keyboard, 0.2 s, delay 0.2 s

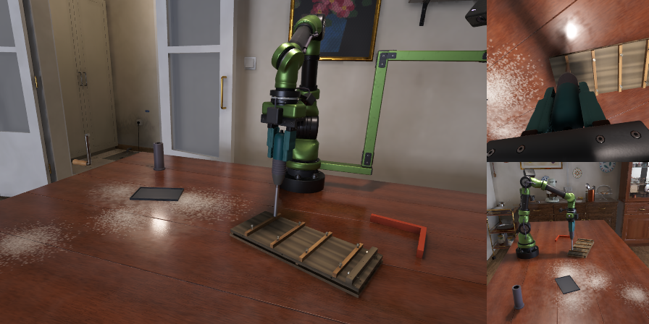R 95 177 699, -2 100 -1, 76 1 -65, 34. Camera 371, 1 27 96, 100 -3 0

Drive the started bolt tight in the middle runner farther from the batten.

> d3 r8 s2 i1 j1 x10
